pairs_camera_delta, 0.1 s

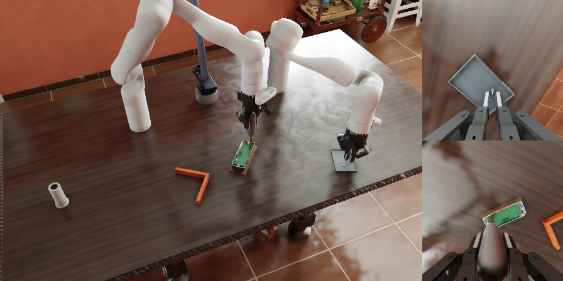R 146 -71 1429, 5 71 70, -72 51 -47, 35. L 513 57 1453, 4 71 70, 69 49 -53, 10. Camera 1132, -4 -71 -70

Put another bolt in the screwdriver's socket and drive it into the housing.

R: position x=-1 y=+3 z=+3 rotation rx=+0.0 ry=-0.1 rz=+0.2 grip=-10 | L: position x=+0 y=+0 z=+0
